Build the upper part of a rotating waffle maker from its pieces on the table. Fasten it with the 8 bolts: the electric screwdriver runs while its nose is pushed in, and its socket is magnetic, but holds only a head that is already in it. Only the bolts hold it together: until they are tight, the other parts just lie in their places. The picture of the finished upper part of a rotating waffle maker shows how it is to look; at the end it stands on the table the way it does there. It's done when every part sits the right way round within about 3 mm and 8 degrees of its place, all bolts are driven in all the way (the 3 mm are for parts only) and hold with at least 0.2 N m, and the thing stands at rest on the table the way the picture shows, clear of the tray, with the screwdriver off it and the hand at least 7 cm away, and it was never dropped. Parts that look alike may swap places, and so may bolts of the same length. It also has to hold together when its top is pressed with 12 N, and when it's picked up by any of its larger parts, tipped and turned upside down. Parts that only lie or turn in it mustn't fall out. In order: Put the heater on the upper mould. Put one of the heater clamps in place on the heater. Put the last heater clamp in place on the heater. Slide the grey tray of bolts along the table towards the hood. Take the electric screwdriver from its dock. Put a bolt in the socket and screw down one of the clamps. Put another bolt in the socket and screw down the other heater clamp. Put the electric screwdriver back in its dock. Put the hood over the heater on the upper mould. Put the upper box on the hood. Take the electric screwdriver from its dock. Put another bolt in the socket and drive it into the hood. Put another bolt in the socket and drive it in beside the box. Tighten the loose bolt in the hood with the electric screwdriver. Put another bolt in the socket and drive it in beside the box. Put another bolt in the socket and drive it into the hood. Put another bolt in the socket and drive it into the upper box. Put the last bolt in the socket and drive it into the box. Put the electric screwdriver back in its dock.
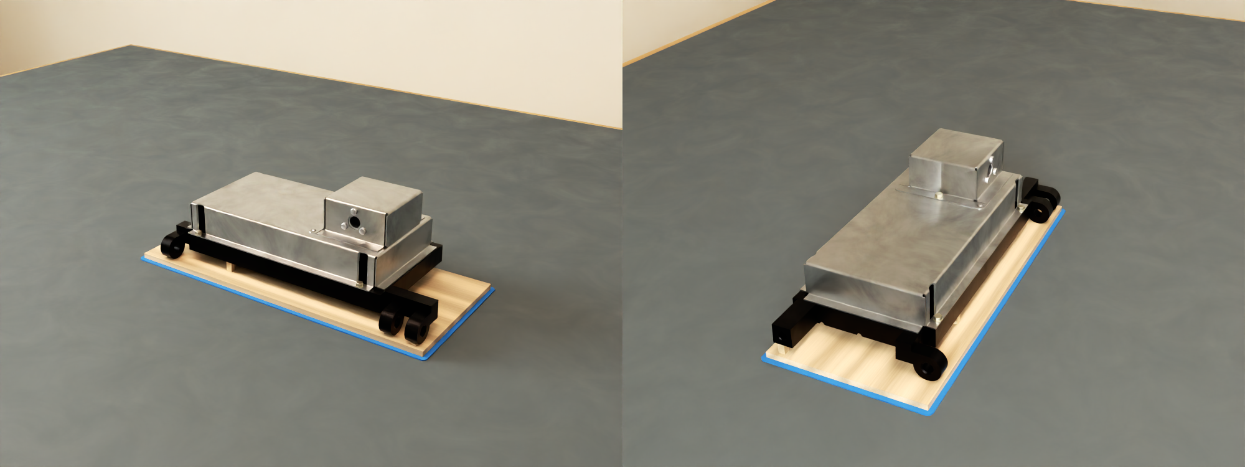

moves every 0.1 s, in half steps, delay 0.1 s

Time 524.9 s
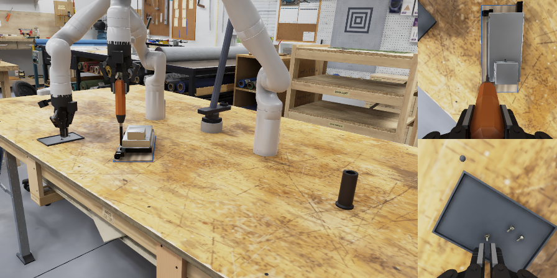C518 R363602565499600500520500598006e406465599 L427551535499600501600501510032e504454528

hold
hold
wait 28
L500504500
L500506500
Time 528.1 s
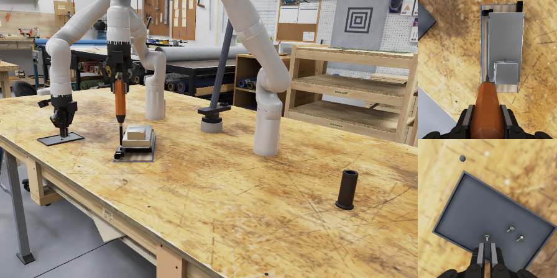C518 R363602565499600500520500598006e406465599 L427552535499600501600501510032e504454528

L500508500
L500508500
L500510500
hold
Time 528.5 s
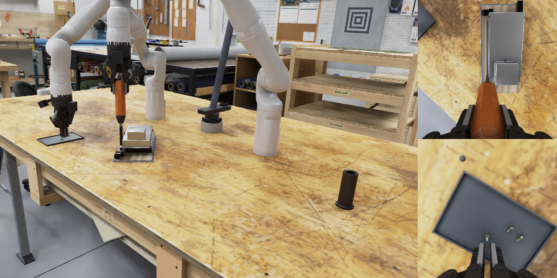C518 R363602565499600500520500598006e406465599 L427552535499600501600501510032e504454528

hold
L500508500
hold
hold
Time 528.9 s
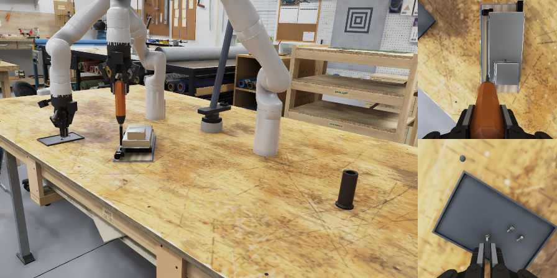C518 R363602565499600500520500598006e406465599 L427552535499600501600501510032e504454528

hold
L502508499
L502510499
hold
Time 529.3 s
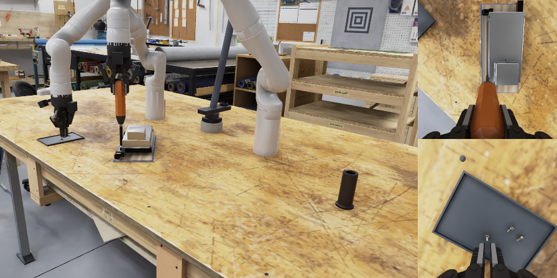C518 R363602565499600500520500598006e406465599 L427553535499600501600501510032e504454528

hold
L500510500
hold
L500510500
